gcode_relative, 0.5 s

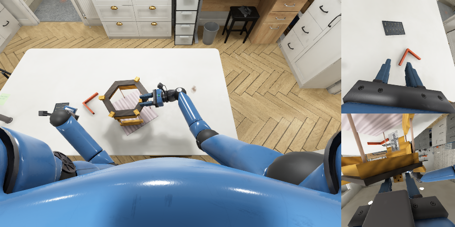R 508 167 212, -10 98 -17, -100 -10 0, 40. L 427 562 198, 45 45 -77, 88 -34 32, 40. Base. Head 0 64. Camera 92 0 901, 44 0 -90, 0 -100 0

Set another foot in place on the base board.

T1 G91 G1 X-0.3 Y1.7 Z43.4 A-2.4 B-0.2 C-0.1 S39.6
